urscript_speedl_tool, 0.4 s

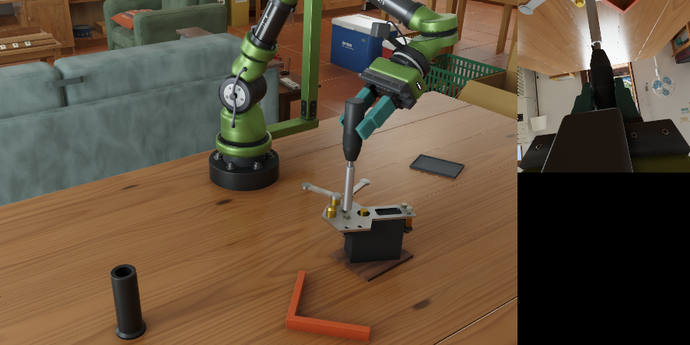R 161 368 887, -66 61 -43, 55 0 -84, 33. Camera 647, 0 46 89, 100 0 0

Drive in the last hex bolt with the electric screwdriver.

speedl(in_tool([0.056, 0.060, -0.114, 0.00, 0.00, 0.00]), a=5)
rq_move(192)
